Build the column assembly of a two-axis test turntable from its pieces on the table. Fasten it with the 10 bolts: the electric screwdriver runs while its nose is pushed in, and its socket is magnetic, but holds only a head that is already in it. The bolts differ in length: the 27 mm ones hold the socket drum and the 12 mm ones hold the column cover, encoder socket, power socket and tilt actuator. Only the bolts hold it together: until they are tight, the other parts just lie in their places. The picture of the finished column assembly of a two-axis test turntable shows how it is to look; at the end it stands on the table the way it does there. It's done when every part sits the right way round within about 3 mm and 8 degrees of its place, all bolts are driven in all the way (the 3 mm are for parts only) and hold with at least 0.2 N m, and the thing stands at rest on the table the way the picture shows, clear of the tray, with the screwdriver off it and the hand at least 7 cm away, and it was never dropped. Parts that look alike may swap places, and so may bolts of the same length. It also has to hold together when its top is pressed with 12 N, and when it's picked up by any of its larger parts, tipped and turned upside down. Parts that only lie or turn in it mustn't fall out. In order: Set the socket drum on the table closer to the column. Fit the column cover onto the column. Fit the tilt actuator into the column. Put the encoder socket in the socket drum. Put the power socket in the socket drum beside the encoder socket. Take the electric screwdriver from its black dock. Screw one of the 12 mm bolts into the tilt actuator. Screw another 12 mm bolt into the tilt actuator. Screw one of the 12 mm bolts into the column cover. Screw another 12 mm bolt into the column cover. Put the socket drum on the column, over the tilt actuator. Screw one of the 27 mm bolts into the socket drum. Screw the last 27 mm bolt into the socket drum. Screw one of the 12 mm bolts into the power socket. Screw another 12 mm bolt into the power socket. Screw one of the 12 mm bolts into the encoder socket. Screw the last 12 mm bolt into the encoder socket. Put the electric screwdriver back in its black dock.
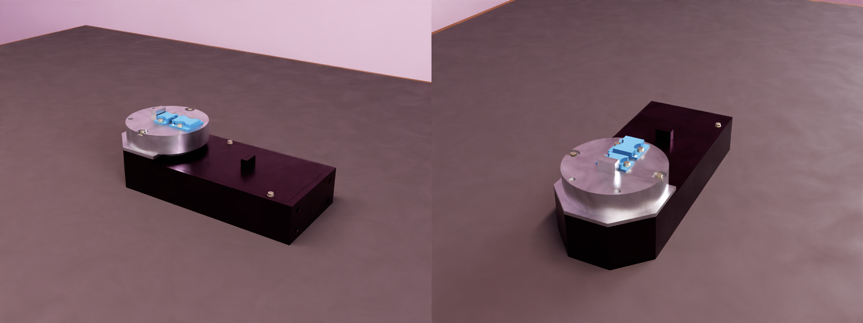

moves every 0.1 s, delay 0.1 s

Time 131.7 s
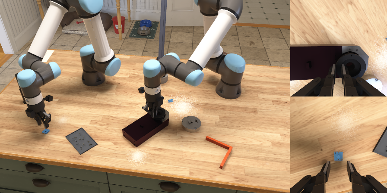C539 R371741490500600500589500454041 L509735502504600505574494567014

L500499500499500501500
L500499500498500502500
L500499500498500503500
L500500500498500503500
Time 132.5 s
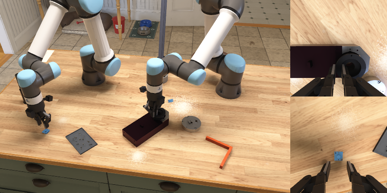C539 R371741490500600500589500454041 L509735502499600500574500567014

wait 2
L500500500
L500501500499500501500
L501503500
L501506500499500501500
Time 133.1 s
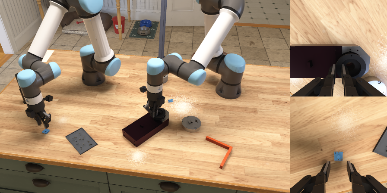C539 R371741490500600500589500454041 L509736503499600499574501567014

L500507500
L500507500
L500507500
L500506500
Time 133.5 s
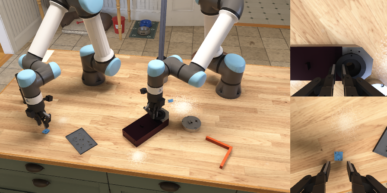C539 R371741490500600500589500454041 L509739503498600499574502567014

L501504501
L501503501
L500503500
hold
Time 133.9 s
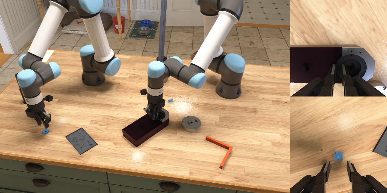C539 R371741490500600500589500454041 L510741503498600499574502567014

hold
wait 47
L500500500500500500515
L500500500500500500510
hold
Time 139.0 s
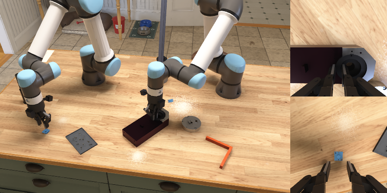C539 R371741490500600500589500454041 L510741503498600499574502567028

L500496500500500500503
L501491501
L504483505503502500500
L507476510507505499500
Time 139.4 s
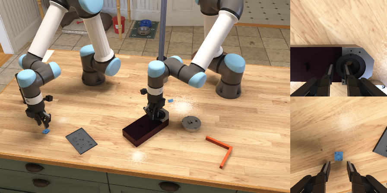C539 R371741490500600500589500454041 L510739503498600499574503567026

L514475517514509500500
L522479525521512500500
L525486530525513502500
L525493533527512505500
